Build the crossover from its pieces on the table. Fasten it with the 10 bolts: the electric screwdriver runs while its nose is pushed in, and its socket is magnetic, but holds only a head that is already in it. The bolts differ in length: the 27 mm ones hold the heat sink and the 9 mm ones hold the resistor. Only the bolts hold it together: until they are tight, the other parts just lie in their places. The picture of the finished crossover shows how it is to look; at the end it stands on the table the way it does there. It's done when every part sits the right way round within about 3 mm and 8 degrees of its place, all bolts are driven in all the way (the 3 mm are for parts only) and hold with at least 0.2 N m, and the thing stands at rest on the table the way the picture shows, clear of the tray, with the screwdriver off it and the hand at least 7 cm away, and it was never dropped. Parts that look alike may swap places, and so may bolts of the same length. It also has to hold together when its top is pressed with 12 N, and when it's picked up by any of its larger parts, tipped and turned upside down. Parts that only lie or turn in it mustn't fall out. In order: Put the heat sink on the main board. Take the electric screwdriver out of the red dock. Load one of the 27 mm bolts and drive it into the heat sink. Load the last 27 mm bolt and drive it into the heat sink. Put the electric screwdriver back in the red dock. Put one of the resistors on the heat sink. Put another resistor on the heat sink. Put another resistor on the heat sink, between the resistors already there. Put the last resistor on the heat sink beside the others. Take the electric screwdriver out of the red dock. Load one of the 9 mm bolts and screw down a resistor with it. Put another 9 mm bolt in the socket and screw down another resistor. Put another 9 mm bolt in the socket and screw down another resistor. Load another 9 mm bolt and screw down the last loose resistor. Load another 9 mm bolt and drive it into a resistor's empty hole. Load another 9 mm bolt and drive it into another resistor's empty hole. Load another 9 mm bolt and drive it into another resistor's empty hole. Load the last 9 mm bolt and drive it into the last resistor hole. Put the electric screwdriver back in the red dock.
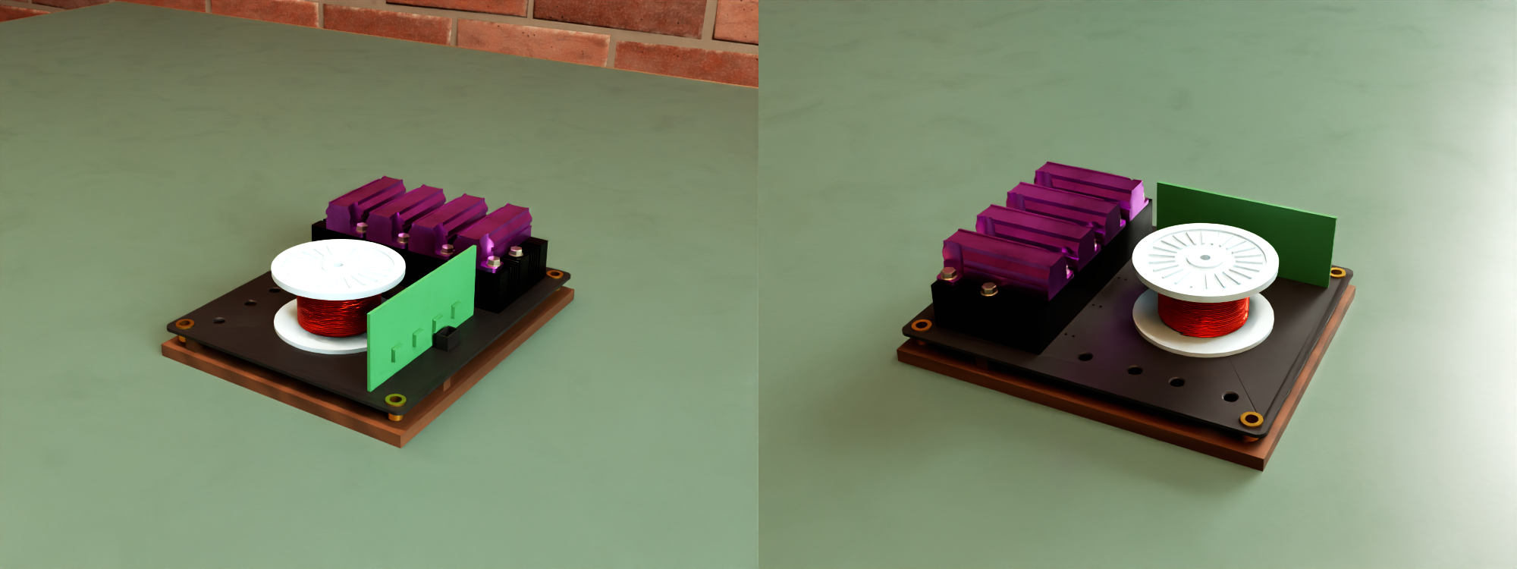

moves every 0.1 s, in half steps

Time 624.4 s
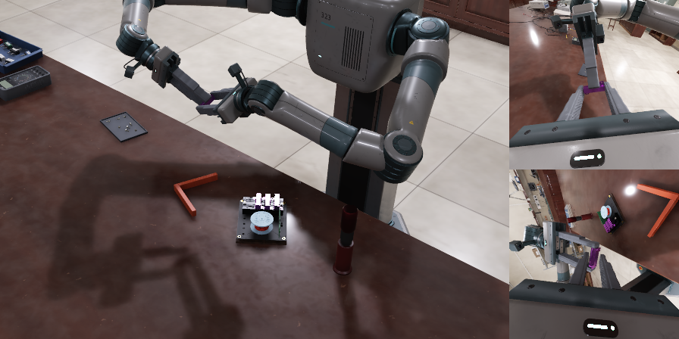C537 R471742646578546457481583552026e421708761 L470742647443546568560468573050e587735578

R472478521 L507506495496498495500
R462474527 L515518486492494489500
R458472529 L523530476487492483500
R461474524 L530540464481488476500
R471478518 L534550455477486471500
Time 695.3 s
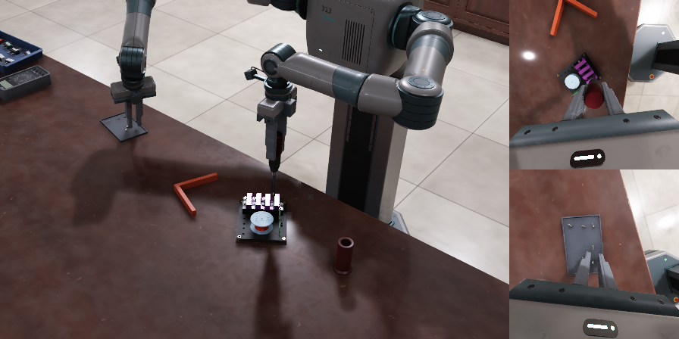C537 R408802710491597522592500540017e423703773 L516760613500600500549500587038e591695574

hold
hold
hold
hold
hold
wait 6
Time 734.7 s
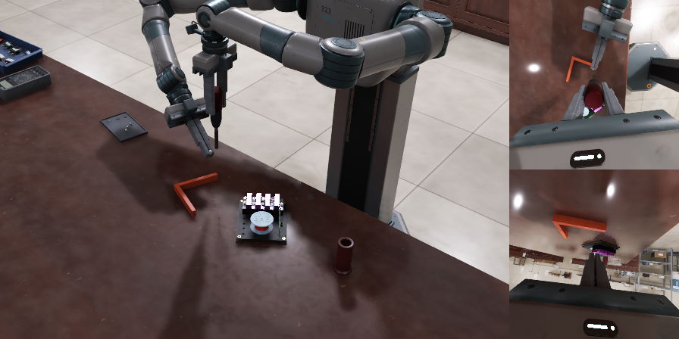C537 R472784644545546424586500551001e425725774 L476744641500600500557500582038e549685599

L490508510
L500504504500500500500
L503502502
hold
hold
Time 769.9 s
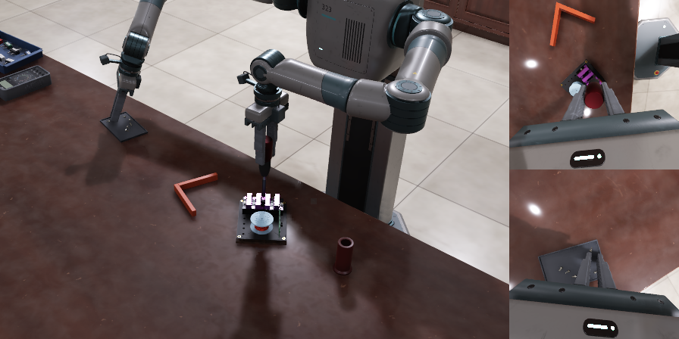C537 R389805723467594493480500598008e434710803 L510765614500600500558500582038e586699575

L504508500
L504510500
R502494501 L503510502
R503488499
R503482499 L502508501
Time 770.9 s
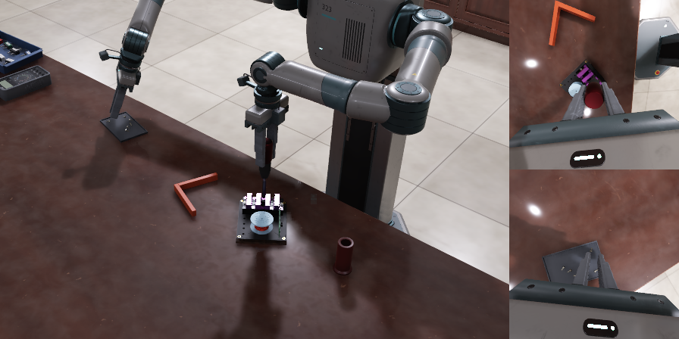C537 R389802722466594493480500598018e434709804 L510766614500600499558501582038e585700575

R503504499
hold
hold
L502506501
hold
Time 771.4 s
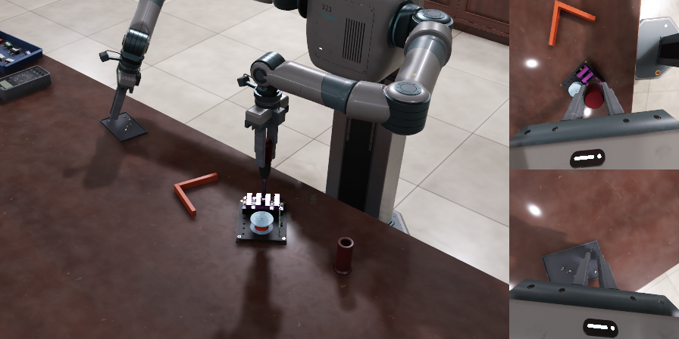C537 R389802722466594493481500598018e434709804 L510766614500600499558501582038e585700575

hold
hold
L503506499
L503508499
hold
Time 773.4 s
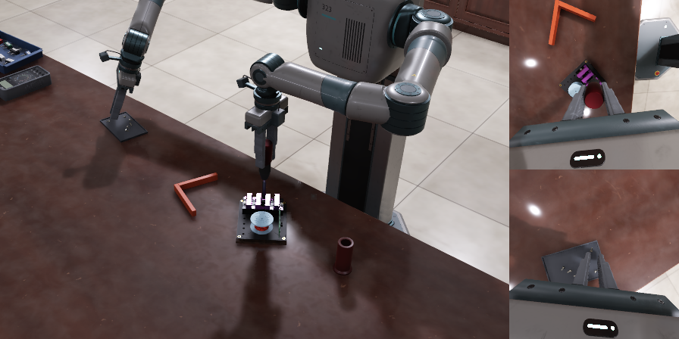C537 R389802722466594493481500598018e434709804 L510767614500600500557500582038e585700575

L503508499
hold
hold
hold
L502508501
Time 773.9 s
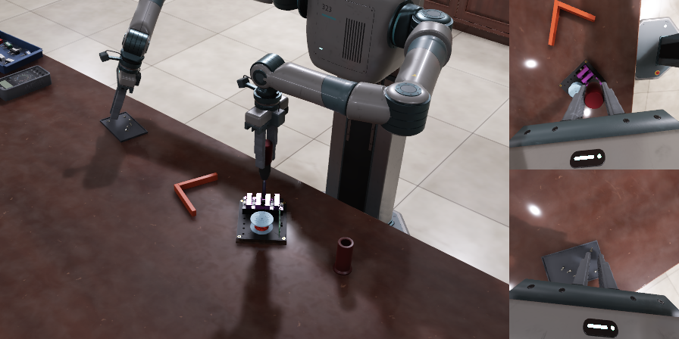C537 R389802722466594493481500598018e434709804 L510767614500600500558500582038e586700575

hold
hold
hold
hold
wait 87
L503508502502498501500
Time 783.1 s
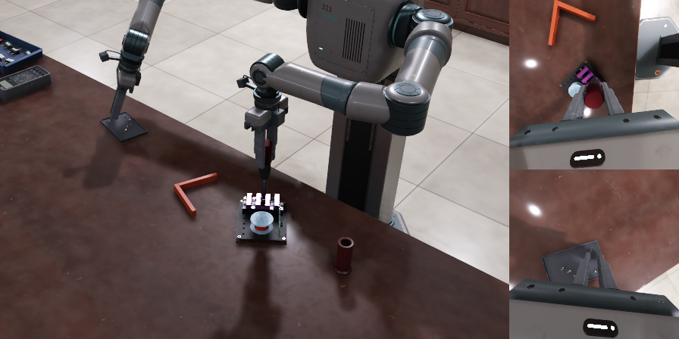C537 R389802722466594493481500598018e434709804 L510767614500600500558500582038e585700575

R502498501502504501500 L503508502502494501500
R503496502502510501500 L503500502502488501500
R504496505500518500500 L503474502
R505496507500526500500 L503444502
R508496511500534500500 L503430502
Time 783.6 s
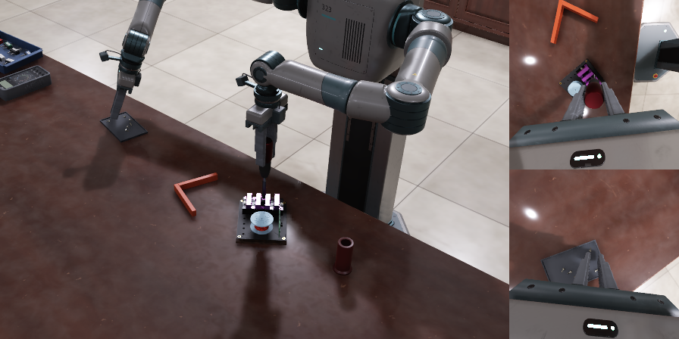C537 R389802723466594497489499599018e434710803 L510764614500600500553500585038e586699575

R509496512499540502500 L504430500
R511496513499544502500 L504454500
R509498512500544500500
R510498510500544500500
R510498510500544500500
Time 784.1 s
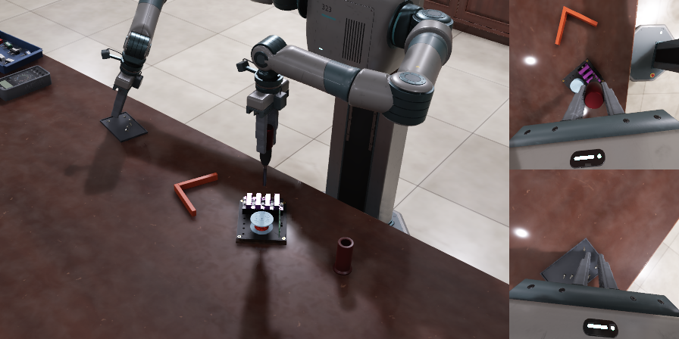C537 R391802725467594507520500598018e432711799 L510755614500600500553500585038e586694575

R512498511502544501500
R512496511500544500500
R513498510500544500500
R513498510500544500500
R513498510502540501500
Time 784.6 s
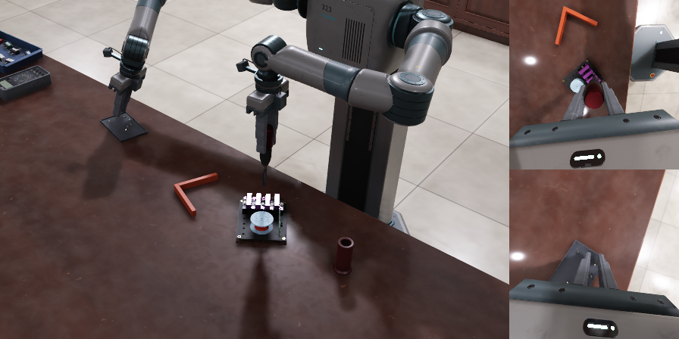C537 R393802728471594517551500586018e430713795 L510755614500600500553500585038e586694575

R511498509500534500500
R508498507500526500500
R506496506500518500500
hold
hold
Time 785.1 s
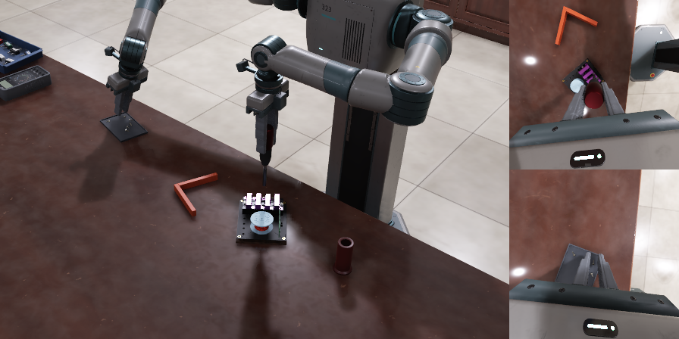C537 R394802729474594523566500575018e429713793 L510755614500600500553500585038e586694575

hold
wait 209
R503498502500500500491
hold
R503500502
R503502499
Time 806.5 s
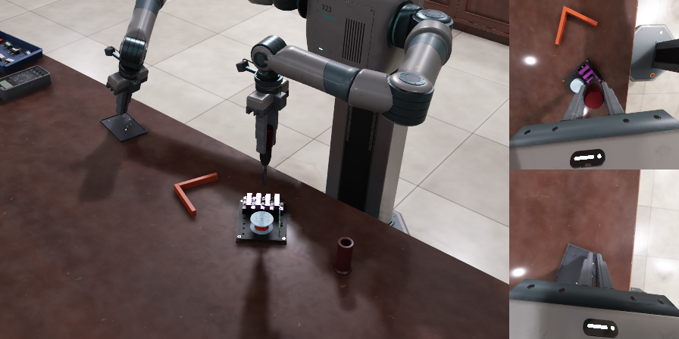C537 R394802729475594523566500575008e430713793 L510755614500600500553500585038e586694575

R503506499
R500510500
R502512501
R502510501
R503506499
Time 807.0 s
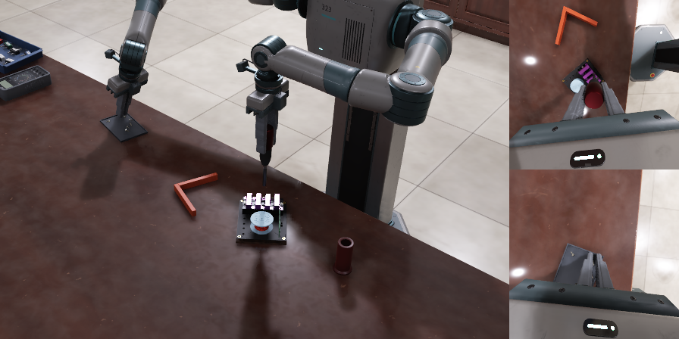C537 R394805729475594523566499575008e429714793 L510755614500600500553500585038e586694575

hold
hold
R502500501500500500492
hold
hold
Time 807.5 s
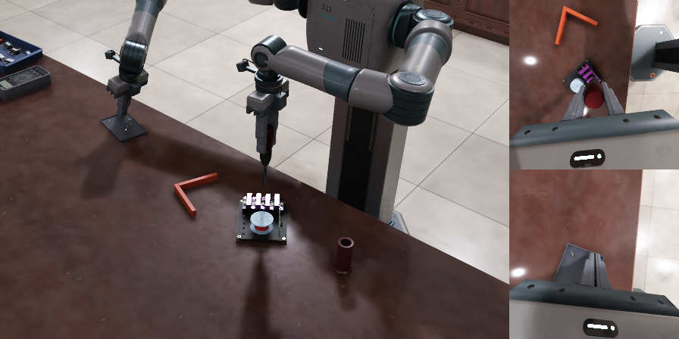C537 R394805729475594523566500575001e429714793 L510755614500600500553500585038e586694575

hold
hold
hold
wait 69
R502496501
R502490501
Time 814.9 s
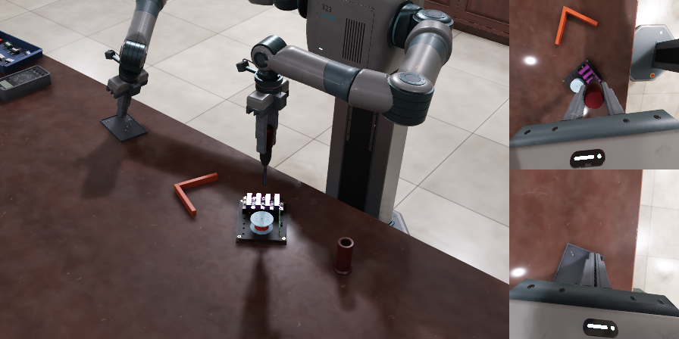C537 R394805729475594523566500575001e429714793 L510755614500600500553500585038e586694575

R504480500
R505466498e499484502
R513456489497500498500
R525452475493500492500
R544458454487498483500
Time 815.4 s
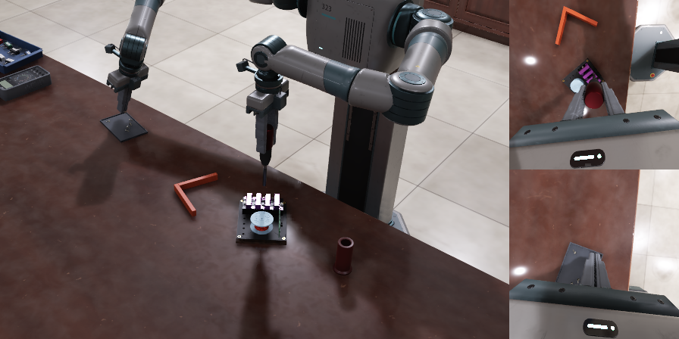C537 R396799727476595521566500575001e429712793 L510755614500600500553500585038e586693575

R563470432480498475500
R580478412474498469500
R593484401470500467500
R601486394470500464500
R603486390470500464500
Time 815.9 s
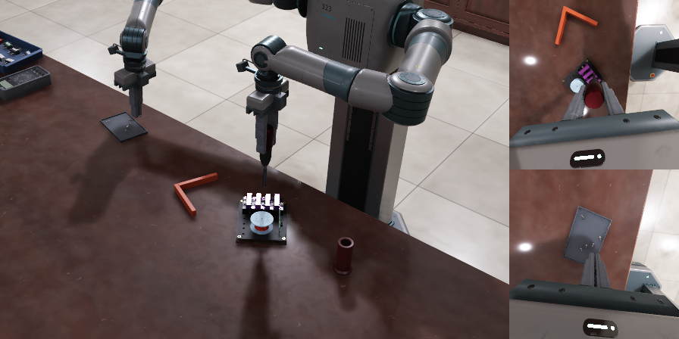C537 R412794710496600504566499576001e428712790 L510755614500600500553500585038e586693575

R603486390468498463500e487510465
R601488389468498463500
R600488391466498462500
R598484392469500462500
R596482391468500463500 L497494505
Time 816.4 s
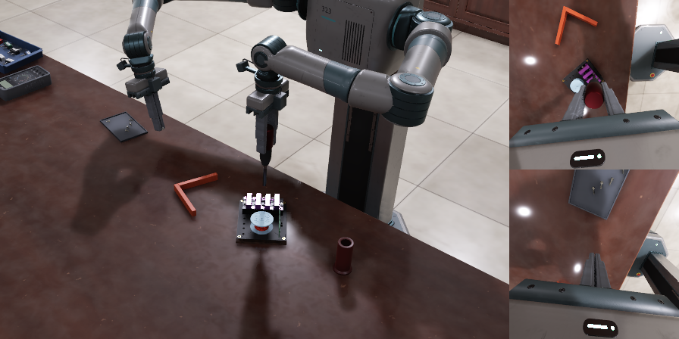C537 R433792686523596482564499577001e426715783 L510755614500600500553500585038e586694575

R594482390468500463500 L489492512500498500500
R597480389466498462500 L473486524500496500500e462486515
R598482392466498462500 L453480538500494500500
R598482395466500462500 L435472555499494502500
R597482396468500463500 L422468569499492502500
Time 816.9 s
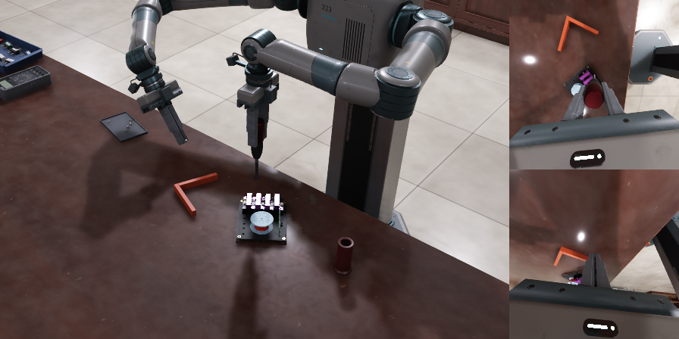C537 R454788663548579462563499578001e425722773 L503753619500600500551499586038e577691579

R592480402470500464500 L413462577499492502500
R582478411472500468500 L409458580499490502500
R567482430475500475500 L408460577499490502500
R550486448483500481500e506534469 L413466573499490502500
R531492469488500489500 L426478562
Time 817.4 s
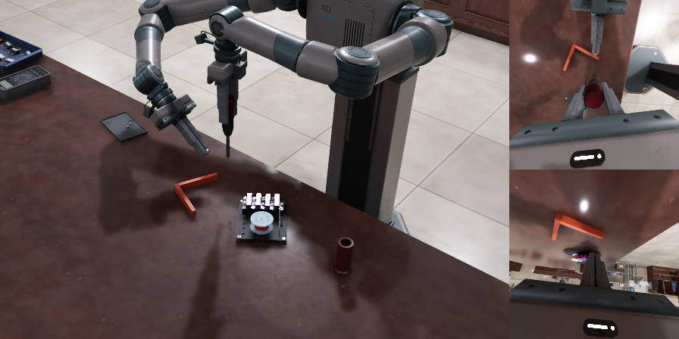C537 R470785646563558449563500578001e426732764 L483746635500600500545500589038e556686592

R516494484 L446490547501494503500
L467498530
L485504514
L495504504
L500502500500500500500
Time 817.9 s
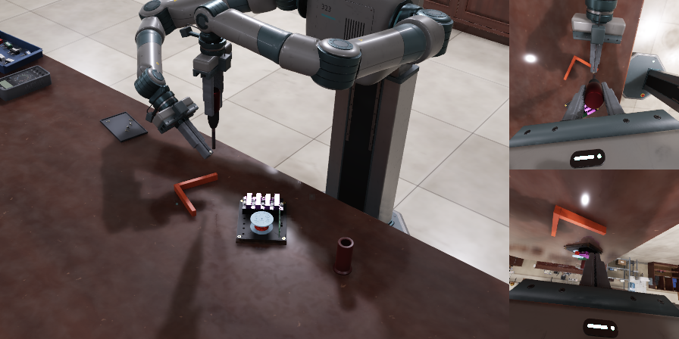C537 R471784643565555448563500578001e426733763 L475745642500600500542500591038e548686599

hold
hold
hold
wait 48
R504498500
R505494498500502500500
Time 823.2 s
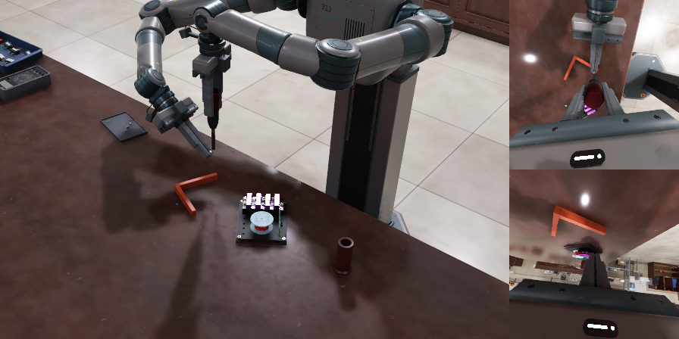C537 R471784644565556448563500578001e426733763 L475746642500600500542500591038e548686599

R509492496
R512488495500504500500
R512486495500504500500
R511486497500504500500
R508488498
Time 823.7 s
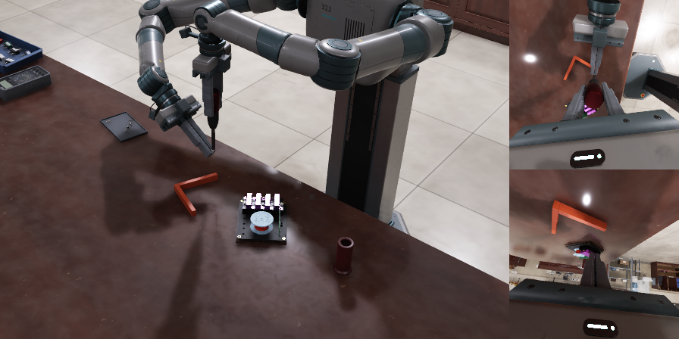C537 R473782643563555446565500576001e426733763 L475746642500600500542500591038e548686599

R507490499
R504492500
R503492502
R502492501
R502490501
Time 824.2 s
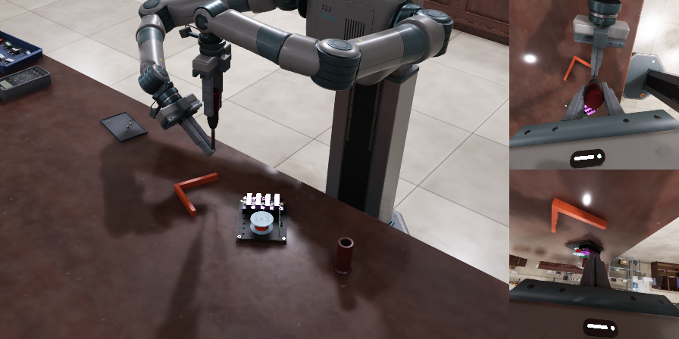C537 R473781643563556446565500576001e426732763 L474746642500600500542500591038e548686599

L504498500
R504498500
R503500502
hold
R502500501
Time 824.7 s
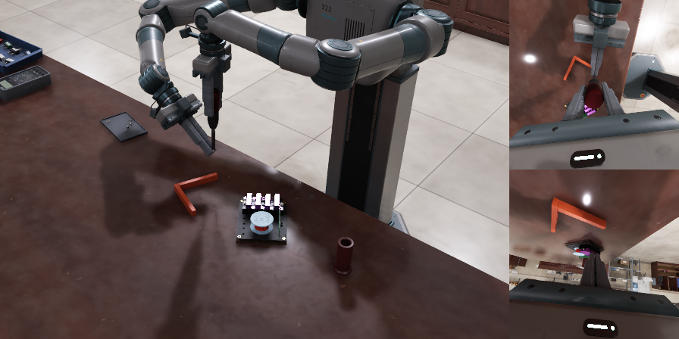C537 R473781643563555446565500576001e426732763 L475746642500600501542500591038e548686599

hold
hold
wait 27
R503498499500500500516
hold
hold
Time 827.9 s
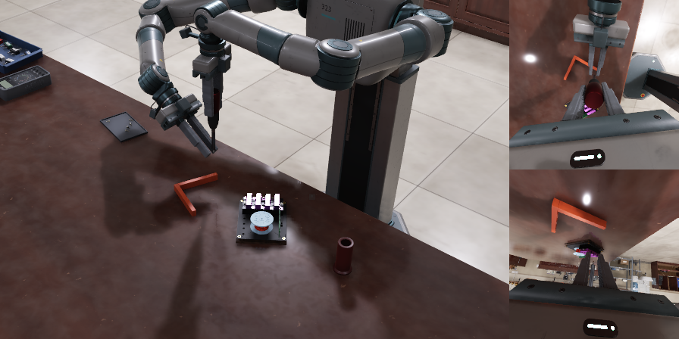C537 R473781643563555446565500576017e426732763 L475746642500600500542500591038e548686599

hold
R503498502
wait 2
R498498503 L505494498
R491498508 L510494494
R478498522503500504500 L520494484
R464500535503500506500 L534496473
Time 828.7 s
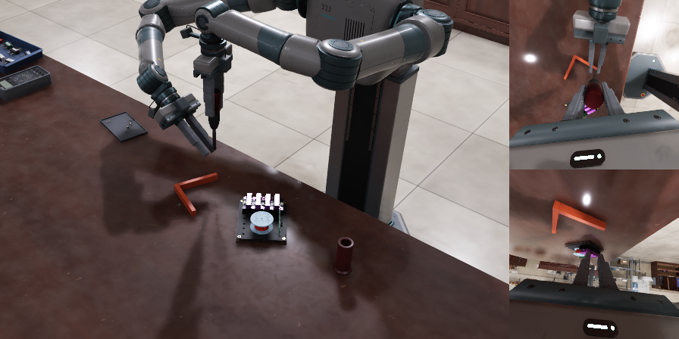C537 R472782644563556446565500576017e426732765 L476746641500600500542500591038e549686598

R447504553508498511500 L549502459
R430510566513498517500 L560508447
R418514580517496523500 L571518435
R411518588521494528500 L576526426
R409522593524494532500e496456535 L580532423
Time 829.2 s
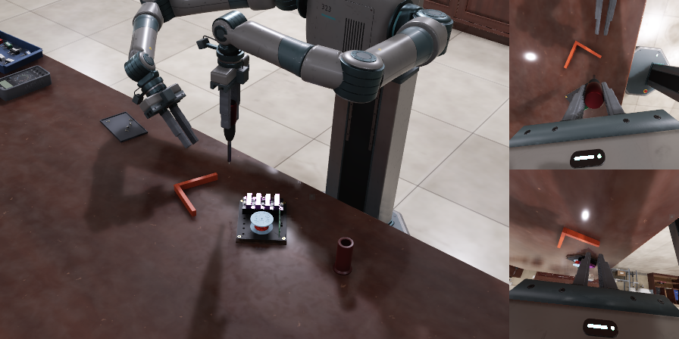C537 R457784658556568453563502577017e426726774 L488749629499600500542500591038e562688587

R406526594525494533500 L579532425e584524449
R402524592525494533500 L571532432
R401522591524494530500 L560532442
R401520591524492530500 L544532458
R401522591525492533500 L531528474
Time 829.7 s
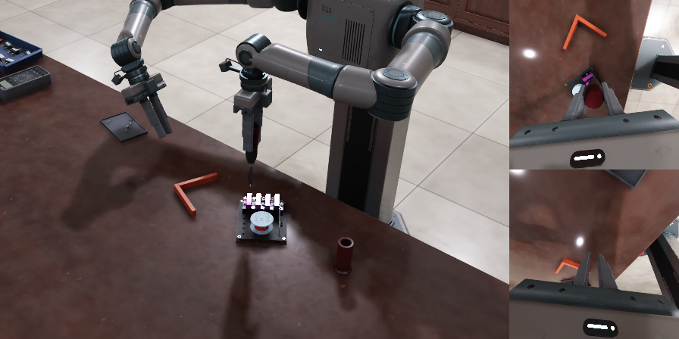C537 R435789678541586468559502580017e426718782 L502756615499600500542500591038e578693578

R402520592525494533500 L517520487
R401520594525494533500 L510514494
R404518593524494532500e503482515
R410520587523494529500
R423524571519496524500
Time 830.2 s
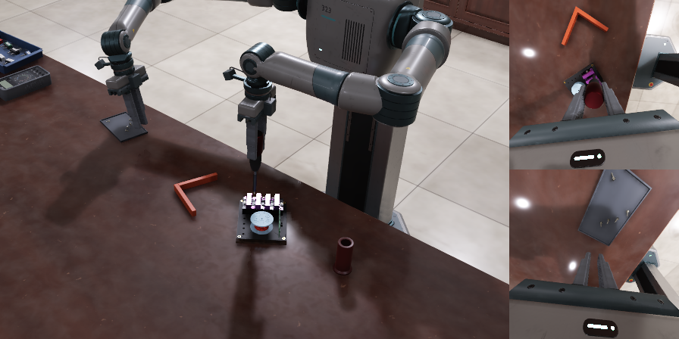C537 R414794697521597486555501583017e427714787 L503760614500600500542500591038e581696577

R442530554514496520500
R463534532511498513500
R481534517
R495526504
R499518502501500503500
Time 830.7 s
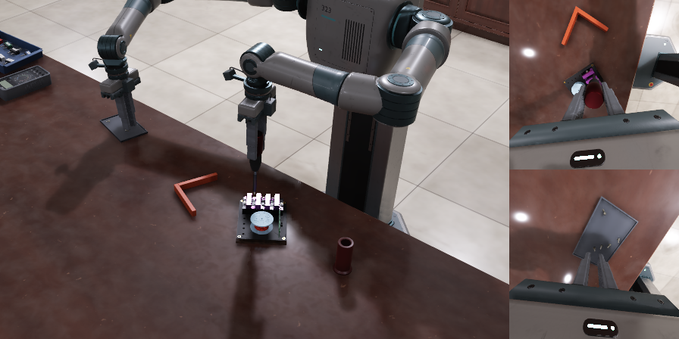C537 R405801704513599493554499584017e427715787 L504760613500600500542500591038e581696577

hold
R502502501
hold
hold
hold
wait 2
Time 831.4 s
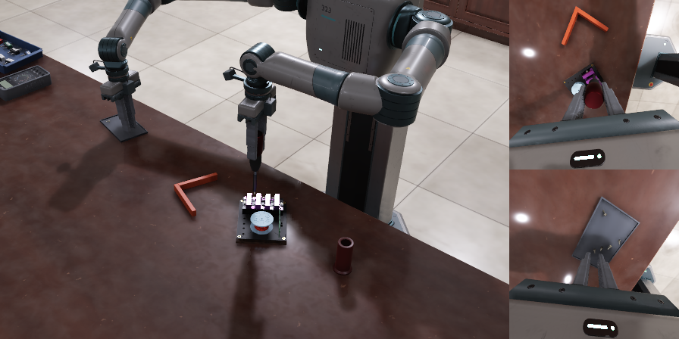C537 R405803704512599493554499584017e427716787 L504760614500600500542500591038e581696577

hold
hold
hold
hold
hold
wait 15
